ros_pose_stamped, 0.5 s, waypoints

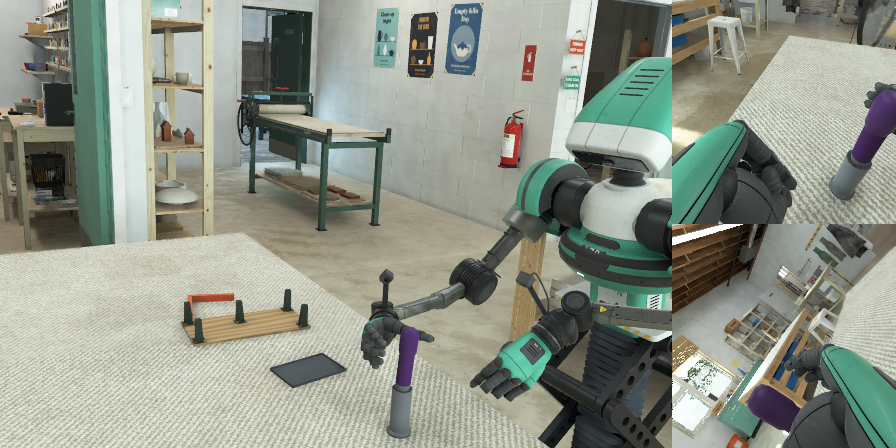R 646 13 183, -9 99 11, 99 8 8, 96, tips 16 -12 123, 21 105 124, 4 106 125, -13 106 121, -27 101 104. L 560 125 136, 32 -55 -77, -87 -50 0, 0, tips 21 -44 81, 17 -48 125, 6 -43 74, -10 -40 66, -22 -39 60. Base. Camera 1304 877 686, -48 -84 -25, -87 49 5
right_pose: {position: {x: 0.6458, y: 0.0130, z: 0.1831}, orientation: {x: -0.429, y: -0.511, z: -0.524, w: 0.529}}
right_gripper: {position: 0.0960}
right_thumb: {thumb_x: 0.0156, thumb_y: -0.0119, thumb_z: 0.1228}
right_index: {index_x: 0.0211, index_y: 0.1051, index_z: 0.1241}
right_middle: {middle_x: 0.0041, middle_y: 0.1062, middle_z: 0.1252}
right_ring: {ring_x: -0.0125, ring_y: 0.1064, ring_z: 0.1215}
right_little: {little_x: -0.0274, little_y: 0.1013, little_z: 0.1039}
left_pose: {position: {x: 0.5604, y: 0.1246, z: 0.1361}, orientation: {x: 0.813, y: -0.472, z: 0.295, w: 0.170}}
left_gripper: {position: 0.0000}
left_thumb: {thumb_x: 0.0206, thumb_y: -0.0439, thumb_z: 0.0805}
left_index: {index_x: 0.0172, index_y: -0.0479, index_z: 0.1246}
left_middle: {middle_x: 0.0057, middle_y: -0.0435, middle_z: 0.0739}
left_ring: {ring_x: -0.0096, ring_y: -0.0399, ring_z: 0.0660}
left_little: {little_x: -0.0222, little_y: -0.0392, little_z: 0.0598}
base: {forward: 0.0000, left: 0.0000, turn_left: 0.000}

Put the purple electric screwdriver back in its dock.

right_pose: {position: {x: 0.6521, y: -0.0419, z: 0.2232}, orientation: {x: -0.427, y: -0.510, z: -0.525, w: 0.531}}
right_gripper: {position: 0.0957}
right_thumb: {thumb_x: 0.0156, thumb_y: -0.0120, thumb_z: 0.1228}
right_index: {index_x: 0.0212, index_y: 0.1059, index_z: 0.1239}
right_middle: {middle_x: 0.0042, middle_y: 0.1060, middle_z: 0.1250}
right_ring: {ring_x: -0.0125, ring_y: 0.1066, ring_z: 0.1214}
right_little: {little_x: -0.0279, little_y: 0.1041, little_z: 0.1026}
left_pose: {position: {x: 0.5606, y: 0.1251, z: 0.1362}, orientation: {x: 0.814, y: -0.472, z: 0.292, w: 0.170}}
left_thumb: {thumb_x: 0.0206, thumb_y: -0.0440, thumb_z: 0.0806}
left_index: {index_x: 0.0168, index_y: -0.0484, index_z: 0.1251}
left_middle: {middle_x: 0.0057, middle_y: -0.0435, middle_z: 0.0740}
left_ring: {ring_x: -0.0096, ring_y: -0.0399, ring_z: 0.0661}
base: {forward: -0.0002, left: 0.0004, turn_left: 0.000}
